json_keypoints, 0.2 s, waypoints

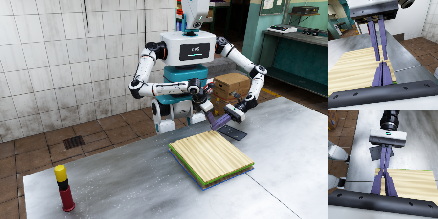R 484 -58 885, 0 50 -87, 100 -1 0, 12. L 484 -47 849, 2 -90 -44, -100 -1 -1, 2. Base. Camera 1407 -735 1555, -81 35 -47, 39 92 2
{"right": {"points": [483.6, -117.3, 989.2, 467.9, -57.7, 884.9, 500.1, -58.0, 884.9]}, "left": {"points": [482.1, 61.1, 901.6, 473.1, -47.0, 849.1, 495.1, -46.7, 849.4]}, "base": [0.0, 0.0, 0.000]}

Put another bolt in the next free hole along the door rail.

{"right": {"points": [484.2, -117.3, 983.2, 467.9, -57.8, 878.9, 500.1, -57.8, 878.9]}, "left": {"points": [482.3, 61.2, 901.4, 472.2, -46.9, 848.9, 496.2, -46.6, 849.2]}}
